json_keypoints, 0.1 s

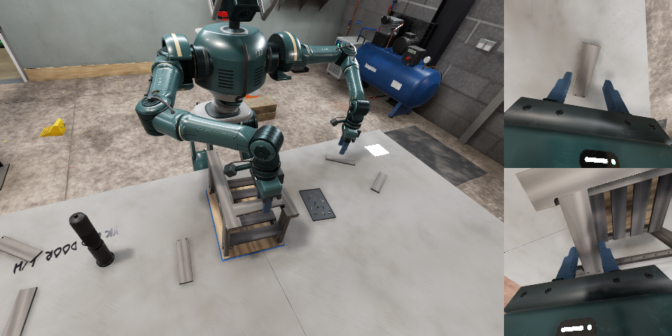R 575 -110 216, 2 10 -99, -99 12 0, 38. L 317 452 74, 0 0 -100, -81 58 0, 58. Base. Camera 918 -358 735, -63 36 -69, 41 91 10
{"right": {"points": [573.3, -122.3, 335.2, 604.1, -113.6, 216.0, 546.5, -106.5, 215.7]}, "left": {"points": [317.2, 451.8, 194.5, 285.2, 475.3, 74.6, 348.9, 429.6, 74.3]}, "base": [0.0, 0.0, 0.000]}

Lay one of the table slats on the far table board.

{"right": {"points": [574.4, -119.8, 332.6, 603.4, -115.1, 212.9, 547.4, -108.2, 212.9]}, "left": {"points": [317.2, 451.6, 194.6, 285.2, 475.1, 74.7, 348.9, 429.4, 74.4]}, "base": [-0.1, -0.2, 0.000]}
